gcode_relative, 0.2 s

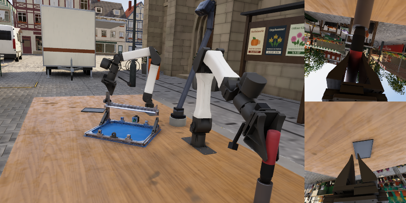R 305 -402 117, 32 -12 -94, 34 94 0, 13. L 147 734 157, 18 89 -42, -98 19 -1, 31. Camera 655 1112 408, -39 -90 -21, -92 39 5

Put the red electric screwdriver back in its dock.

T2 G91 G1 X0.4 Y0.9 Z-2.8 A0.3 B-0.2 C0.0 S21.0
